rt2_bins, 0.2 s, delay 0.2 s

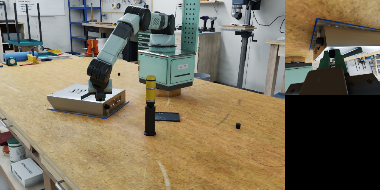R 493 110 852, -36 -63 -69, 87 -50 0, 16. Camera 1094 1133 1217, -61 -74 -29, -78 63 1

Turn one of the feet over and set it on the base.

0 128 128 128 128 128 128 254
